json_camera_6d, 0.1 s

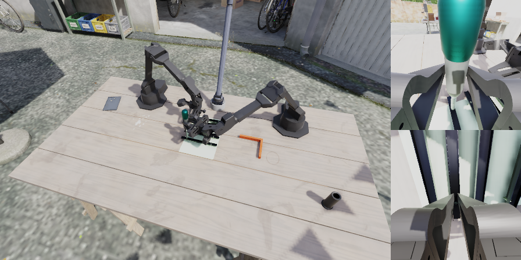R 7 -63 1276, 3 68 73, -29 71 -64, 5. L -53 -45 1095, -77 -23 60, 60 -60 53, 29. Camera 1683, -3 -68 -73
{"right": {"position": [0.007, -0.063, 1.276], "rotation": [0.955, 0.197, -0.221, -0.294, 0.708, -0.642], "gripper": 0.005}, "left": {"position": [-0.053, -0.045, 1.095], "rotation": [-0.232, -0.767, -0.598, 0.598, -0.598, 0.534], "gripper": 0.029}}

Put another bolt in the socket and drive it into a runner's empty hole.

{"right": {"position": [0.007, -0.064, 1.276], "rotation": [0.955, 0.197, -0.221, -0.295, 0.708, -0.642], "gripper": 0.006}, "left": {"position": [-0.053, -0.043, 1.097], "rotation": [-0.233, -0.768, -0.597, 0.598, -0.597, 0.535], "gripper": 0.019}}
